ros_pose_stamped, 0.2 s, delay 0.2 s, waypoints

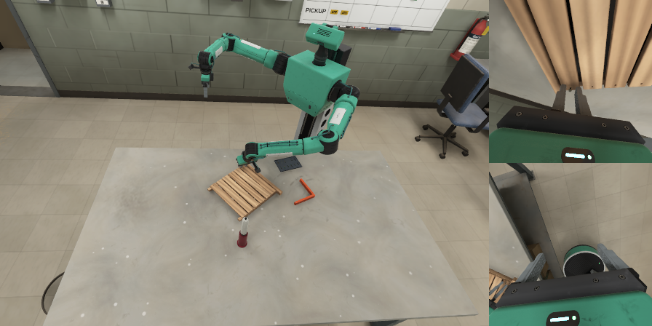R 558 -442 252, -1 0 -100, -69 -73 0, 106. L 680 47 48, -15 -37 -92, 93 -35 -1, 18. Base. Camera 1427 716 1127, -51 -46 -73, -72 69 8
right_pose: {position: {x: 0.5581, y: -0.4416, z: 0.2521}, orientation: {x: 0.929, y: -0.371, z: -0.002, w: 0.002}}
right_gripper: {position: 0.1059}
left_pose: {position: {x: 0.6801, y: 0.0470, z: 0.0478}, orientation: {x: 0.805, y: 0.557, z: -0.171, w: 0.109}}
left_gripper: {position: 0.0182}
base: {forward: 0.0000, left: 0.0000, turn_left: 0.000}

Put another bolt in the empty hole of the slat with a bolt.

right_pose: {position: {x: 0.5581, y: -0.4415, z: 0.2521}, orientation: {x: 0.929, y: -0.371, z: -0.002, w: 0.002}}
left_pose: {position: {x: 0.6802, y: 0.0465, z: 0.0528}, orientation: {x: 0.805, y: 0.560, z: -0.166, w: 0.107}}
